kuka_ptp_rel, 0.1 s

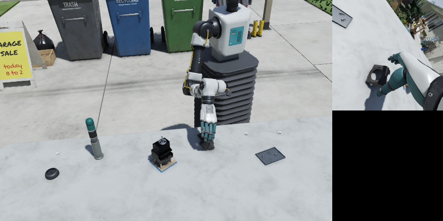R joints 19 20 111 3 -91 15, 498 -369 849, -3 -14 -99, 97 -26 1, 96, tips 15 -13 123, 21 106 124, 4 107 126, -13 107 122, -28 104 102. Torso joints 288. Base. Camera 1459 -869 1750, -78 24 -58, 33 94 -6

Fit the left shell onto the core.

PTP_REL {A1 0.87, A2 -3.43, A3 -1.41, A4 -6.08, A5 0.41, A6 -3.43}
